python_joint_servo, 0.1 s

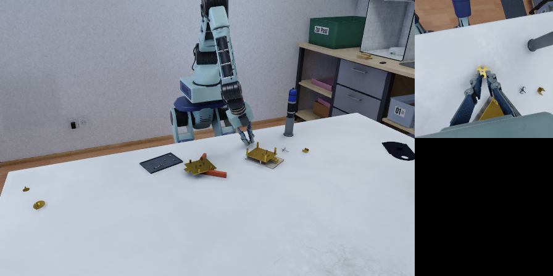R joints 14 42 8 112 23 43 -25, 423 48 31, -19 39 -90, 8 92 38, 15. Torso joints 324. Base. Camera 1588 -572 663, -85 31 -43, 35 94 -1
arm.servo_j([0.252, 0.738, 0.143, 1.961, 0.406, 0.744, -0.432])
arm.gripper.move(0.015)
torso.move(0.324)
base.move(0.000, 0.000, 0.000)

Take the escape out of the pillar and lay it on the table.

arm.servo_j([0.254, 0.729, 0.141, 1.960, 0.404, 0.754, -0.431])
